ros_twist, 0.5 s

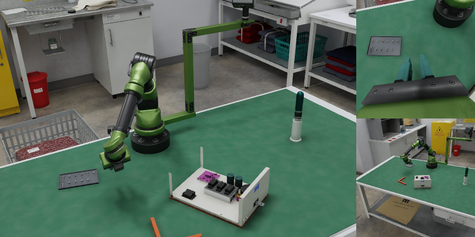R 227 -234 107, -67 15 -73, 11 99 11, 24. Camera 1417 -569 905, -79 40 -46, 47 88 -4

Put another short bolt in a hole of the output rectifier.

twist: {linear: {x: -0.163, y: -0.093, z: -0.064}, angular: {x: -0.04, y: 0.55, z: -0.24}}
gripper: {position: 0.024}
